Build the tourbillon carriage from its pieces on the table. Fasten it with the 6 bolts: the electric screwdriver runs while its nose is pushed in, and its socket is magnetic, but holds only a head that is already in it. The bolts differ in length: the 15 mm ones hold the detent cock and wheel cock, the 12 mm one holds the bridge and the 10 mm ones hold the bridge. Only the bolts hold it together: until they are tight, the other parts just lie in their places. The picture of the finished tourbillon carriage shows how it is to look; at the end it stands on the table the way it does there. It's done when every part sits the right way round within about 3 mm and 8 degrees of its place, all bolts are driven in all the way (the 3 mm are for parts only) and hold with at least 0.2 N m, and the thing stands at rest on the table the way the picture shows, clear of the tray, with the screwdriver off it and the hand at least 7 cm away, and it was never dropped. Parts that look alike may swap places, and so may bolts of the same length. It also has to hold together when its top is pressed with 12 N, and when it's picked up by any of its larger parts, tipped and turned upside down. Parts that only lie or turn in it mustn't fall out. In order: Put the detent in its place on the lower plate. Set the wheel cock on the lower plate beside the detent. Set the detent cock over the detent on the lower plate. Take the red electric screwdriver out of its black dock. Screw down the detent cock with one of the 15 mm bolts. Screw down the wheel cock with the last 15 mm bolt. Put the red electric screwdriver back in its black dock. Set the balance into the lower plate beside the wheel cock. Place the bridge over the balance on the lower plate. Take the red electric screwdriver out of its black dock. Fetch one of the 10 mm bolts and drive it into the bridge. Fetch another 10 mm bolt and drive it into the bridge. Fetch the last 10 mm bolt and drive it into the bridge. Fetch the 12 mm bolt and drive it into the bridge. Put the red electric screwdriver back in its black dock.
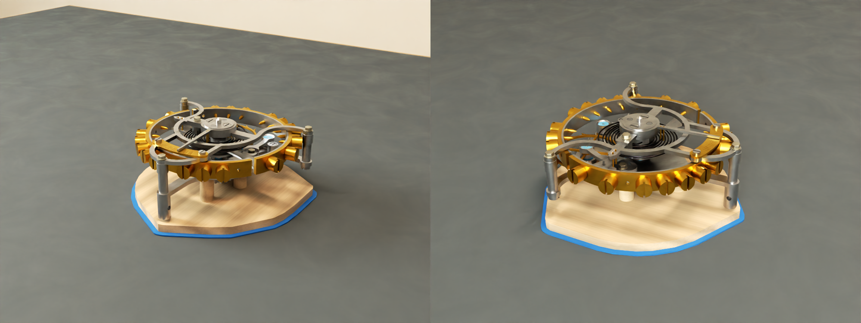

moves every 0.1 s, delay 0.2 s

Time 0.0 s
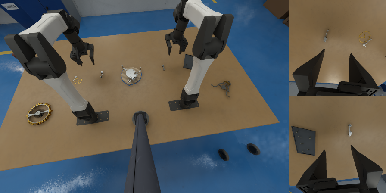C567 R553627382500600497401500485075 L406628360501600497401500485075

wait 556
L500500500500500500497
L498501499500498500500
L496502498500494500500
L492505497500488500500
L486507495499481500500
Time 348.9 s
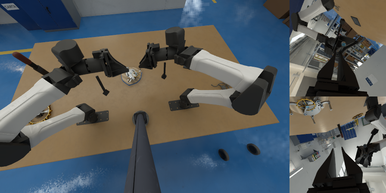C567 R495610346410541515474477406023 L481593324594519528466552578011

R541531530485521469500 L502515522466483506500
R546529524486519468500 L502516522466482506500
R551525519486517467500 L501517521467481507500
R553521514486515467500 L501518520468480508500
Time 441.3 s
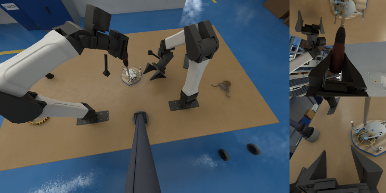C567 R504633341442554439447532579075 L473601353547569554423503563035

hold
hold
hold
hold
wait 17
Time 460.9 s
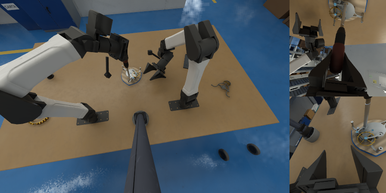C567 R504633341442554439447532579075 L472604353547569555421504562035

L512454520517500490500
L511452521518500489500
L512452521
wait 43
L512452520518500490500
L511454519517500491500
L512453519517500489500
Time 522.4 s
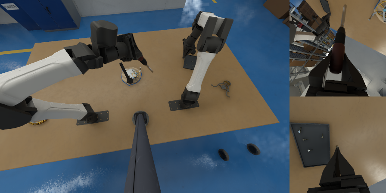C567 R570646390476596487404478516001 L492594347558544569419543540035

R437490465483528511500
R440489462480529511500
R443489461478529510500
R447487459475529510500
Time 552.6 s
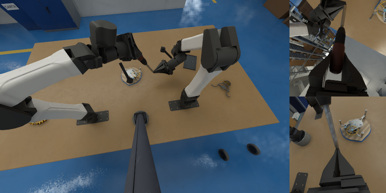C567 R514629347425556466472519594001 L492594346558544569420544540035

R501501502501501499500 L505477505507500493500
L505476505
L506476504
hold
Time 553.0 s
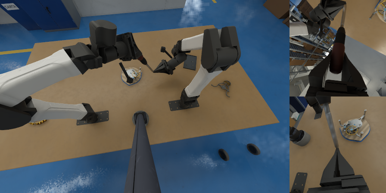C567 R515630348425558467473519594000 L492593347558543570419544540035

hold
R500500500500500500500
hold
hold
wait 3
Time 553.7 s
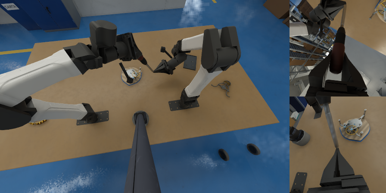C567 R515630348425558467473519594000 L492593347558543569420544540035

hold
hold
hold
hold
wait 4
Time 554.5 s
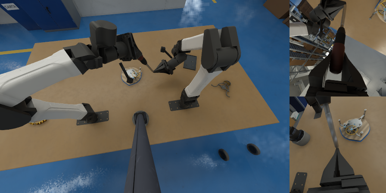C567 R515630348425558467473519594000 L492593347558543569420544540035

hold
hold
hold
hold
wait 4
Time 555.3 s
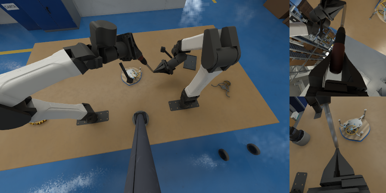C567 R515630348425558467473519594000 L492593347558543569420544540035

hold
hold
hold
hold
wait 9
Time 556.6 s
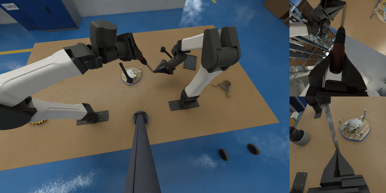C567 R515630348425558467473519594000 L492593347558543569420544540035

hold
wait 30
R500500501500500500518
hold
hold
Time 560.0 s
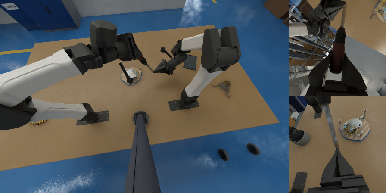C567 R515630348425557467473519594006 L492593347558543569420544540035

hold
L505475504
R500500500 L504471506507500493500
L503467508508500493500
R500500500 L500464512508501497500
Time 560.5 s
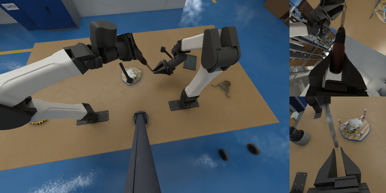C567 R514629347425558467473519594018 L492594347558544569419543540035

L496464520509503502500
R503498501 L491467529509506510500
R504496502499500500500 L487472536508509516500
R500496504497497498500 L484478540507512520500
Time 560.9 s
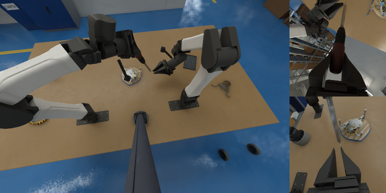C567 R515629348425557467473519594018 L489591351556549567417534544035

R494499505494495495540 L482484541507513521500
R486504506491492492540 L485490536506512517500
R477509504489490490540 L489494530506510511500
R475511501490490491526 L495494521506506505500
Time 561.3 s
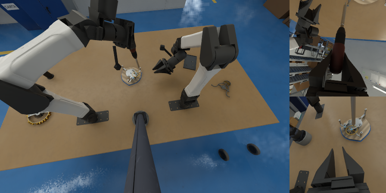C567 R513629349430558460469526592049 L482592362548565559418509557035

R478511499492493492500 L500493515
R487508499495496495500 L504490511507502497500
R493504500 L506489509
hold
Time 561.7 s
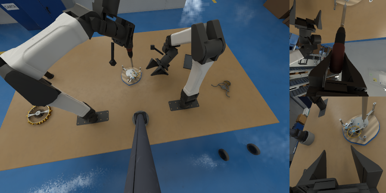C567 R506632349439560448463538585075 L479596365546569557421502561035

hold
hold
L505484508
hold
hold
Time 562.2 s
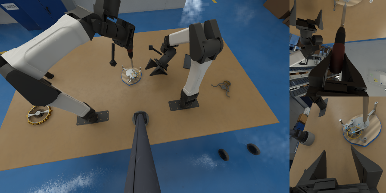C567 R505632349439560447463538585075 L479597365546569556421502561035

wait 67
L505482507
L505482507508500495500
L504484509
L504485509
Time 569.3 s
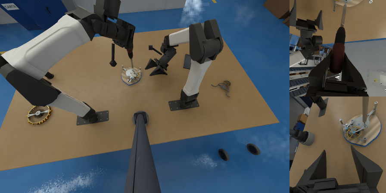C567 R505632349439560447463538585075 L479598365546569556421502561035

L505485508
L504485508
L505484508507501495500
L505485508
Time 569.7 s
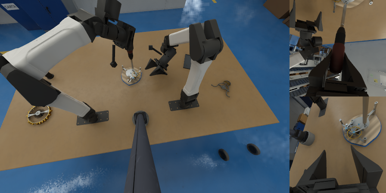C567 R505632349439560447463538585075 L479599365545569556421502561035

L504485507
L504487507506500496500
L504487508506500497500
L505487510
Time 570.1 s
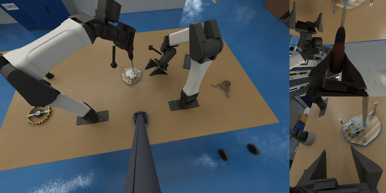C567 R505632349439560447463538585075 L479601365546569556421503562035

L506486511
L507486512
L507485512
L507485512507500496500
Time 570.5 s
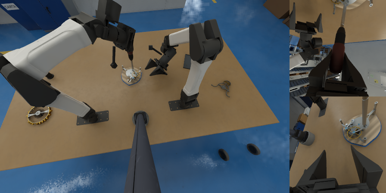C567 R505632349439560447463538585075 L479601365546569556421503562035

hold
hold
hold
hold
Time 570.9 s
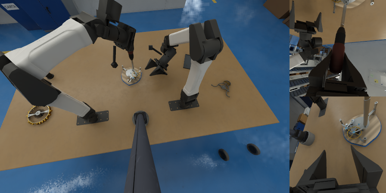C567 R505632349440560447463538585075 L479601366546569556421503561035

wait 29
L505483509
L504478508508499495500
L504476507
L502477506
L502478505507500495500
L503479505
L503480506
L503482506507500496500
L503484506
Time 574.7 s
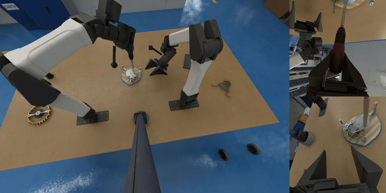C567 R505632349440560447463538585075 L479601365546569556421503561035

L503485508506500496500
L505486508
L506486509
L507485510
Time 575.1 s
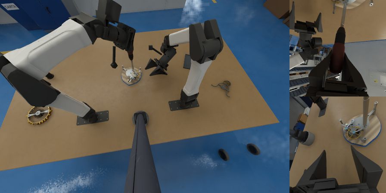C567 R505632349440560447463538585075 L479601365546569556421503561035

L506485511
L506484511
hold
hold
hold
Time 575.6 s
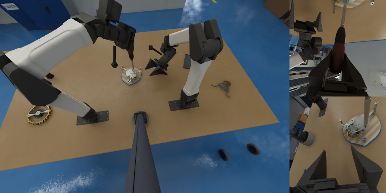C567 R505632349440560447463538585075 L480601366546569556421503561034

hold
hold
hold
hold
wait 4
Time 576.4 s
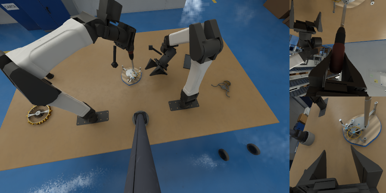C567 R505632349440560447463538585075 L480601366546569556421503561034

hold
hold
hold
hold
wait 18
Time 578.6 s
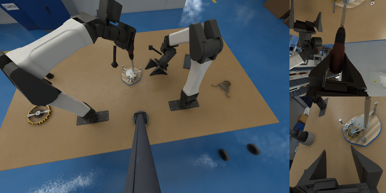C567 R505632349440560447463538585075 L480601366546569556421503561034

L505482508507500496500
L504477508508500495500
L502474508508499495500
L503473507
L502474507
L503477506
L503480506
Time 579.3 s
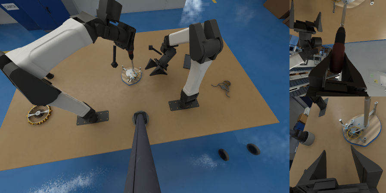C567 R505632349440560447463538585075 L479600366545569556421503561034

L502482506507500495500
L502484506
L503486506506500496500
L504486506506500497500
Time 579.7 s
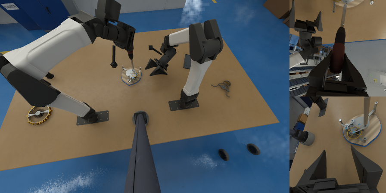C567 R505632349440560447463538585075 L479600366546569556421503561034

L505486508
L505487510
L507486510
L506485511
L506484511
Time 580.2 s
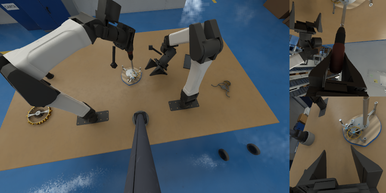C567 R505632349440560447463538585075 L479601365546569556421503561034

hold
hold
hold
hold
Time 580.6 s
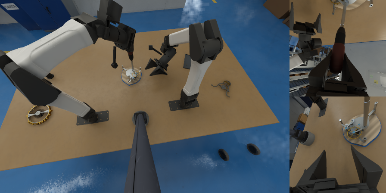C567 R505632349440560447463538585075 L479602366545570555421503561034

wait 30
L505483508506500496500
L503490505504500497500
L501496501502500498500
L499504497500500500500
L498507495498500501500
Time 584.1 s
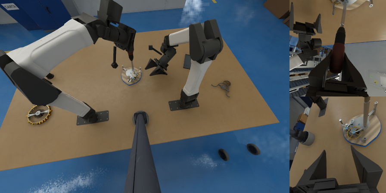C567 R505632349440560447463538585075 L479603366545570555421503561034

L497506495
hold
hold
hold
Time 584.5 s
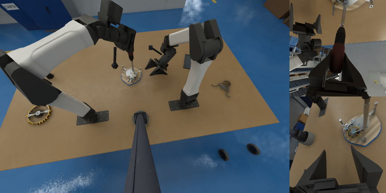C567 R505632349440560447463538585075 L479603366545570555421503561034

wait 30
L495509493496500502500
L492514491494500503500
L490521487492500505500
L488527483489500507500
L485533480487500509500
L482539476484499511500
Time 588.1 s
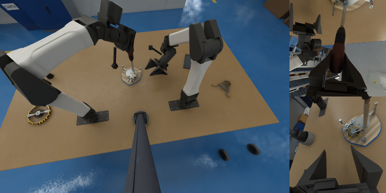C567 R505632349440560447463538585075 L479604366545570555421502561034

L480546471481500512500
L477552467479499514500
L477553465478500515500
L476553466
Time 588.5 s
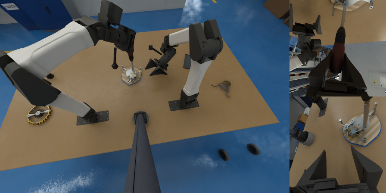C567 R505632349440560447463538585075 L479605366544571555421502561034

hold
hold
hold
L477553466
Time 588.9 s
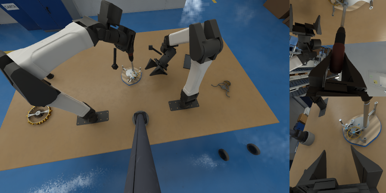C567 R505632349440560447463538585075 L478605366544571555421502561034

hold
L477553467
hold
hold
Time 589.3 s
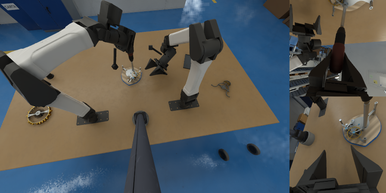C567 R505632349440560447463538585075 L479605366544570555421502561034

hold
L478554467
hold
L477553467477499515500
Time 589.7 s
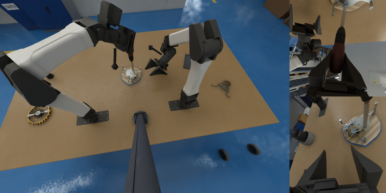C567 R505632349440560447463538585075 L479605366544570555421502561034

hold
L477553467477500515500
L477553467
L478553466
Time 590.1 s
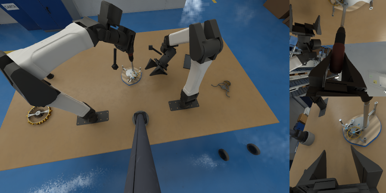C567 R505632349440560447463538585075 L478605366544571555420502561034

hold
hold
hold
L477554467
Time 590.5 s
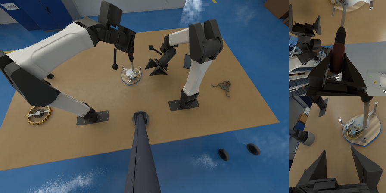C567 R505632349440560447463538585075 L478605366544571555421502561034

hold
L478553466
hold
hold
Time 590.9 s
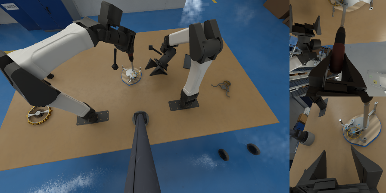C567 R505632349440560447463538585075 L479606366544571555421502561034

hold
hold
hold
L478554466
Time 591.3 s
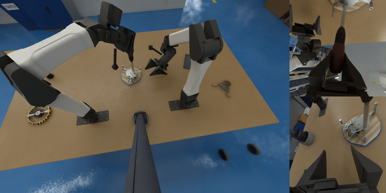C567 R505632349440560447463538585075 L478606366544571555421502561034

hold
hold
hold
hold
